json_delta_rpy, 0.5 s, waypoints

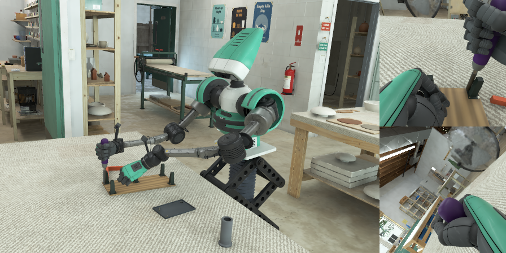R 666 -48 188, -1 99 11, 100 0 9, 0, tips 35 63 103, 20 35 71, 6 36 68, -9 33 63, -22 32 60. L 612 -37 51, 16 -61 -77, -97 -25 0, 0, tips 21 -44 81, 17 -48 125, 6 -43 74, -10 -40 66, -22 -39 60. Base. Camera 1072 1365 686, -47 -84 -25, -88 48 5

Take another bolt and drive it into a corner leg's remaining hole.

{"right": {"position": {"x": -6.7, "y": 7.3, "z": -11.2}, "rotation": {"roll": -3.0, "pitch": -1.9, "yaw": -0.4}, "thumb": {"thumb_x": -1.2, "thumb_y": 2.2, "thumb_z": -1.0}, "index": {"index_x": 1.7, "index_y": 10.1, "index_z": -16.9}, "middle": {"middle_x": 1.5, "middle_y": 9.0, "middle_z": -11.1}, "ring": {"ring_x": -1.4, "ring_y": 11.9, "ring_z": -8.1}, "little": {"little_x": -0.6, "little_y": 10.9, "little_z": -10.2}}, "left": {"position": {"x": -0.2, "y": 0.1, "z": 0.2}, "thumb": {"thumb_x": 0.0, "thumb_y": -0.1, "thumb_z": 0.1}, "index": {"index_x": -0.6, "index_y": -0.9, "index_z": 0.5}, "middle": {"middle_x": 0.0, "middle_y": 0.0, "middle_z": 0.1}, "ring": {"ring_x": 0.0, "ring_y": 0.0, "ring_z": 0.1}}, "base": {"forward": 0.0, "left": -0.1, "turn_left": 0.0}}
